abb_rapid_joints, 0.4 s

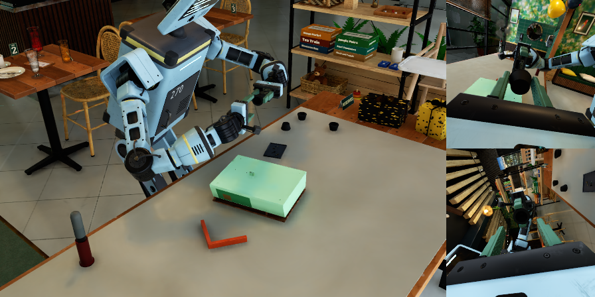R joints 58 45 -37 112 -49 49 26, 448 -78 311, 0 100 0, 0 0 -100, 66. L joints 77 43 -63 111 -40 31 -71, 449 -2 311, 0 -100 0, -100 0 0, 45. Torso joints 440. Base. Camera 1085 -1531 1060, -40 76 -51, 90 44 -4
T_ROB_R: MoveAbsJ [58.1,44.5,-36.6,111.8,-49.3,49.0,25.8], vmax, fine, tool0;
T_ROB_R: g_MoveTo 65.6;
T_ROB_L: MoveAbsJ [77.2,42.6,-63.4,111.0,-39.9,31.0,-71.3], vmax, fine, tool0;
T_ROB_L: g_MoveTo 44.5;
Set_torso [439.9];
Set_base [0.0,0.0,0.0];

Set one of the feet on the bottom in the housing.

T_ROB_R: MoveAbsJ [59.0,43.3,-38.1,111.8,-50.7,47.7,26.8], vmax, fine, tool0;
T_ROB_R: g_MoveTo 61.6;
T_ROB_L: g_MoveTo 34.6;
Set_base [0.1,-0.1,0.0];
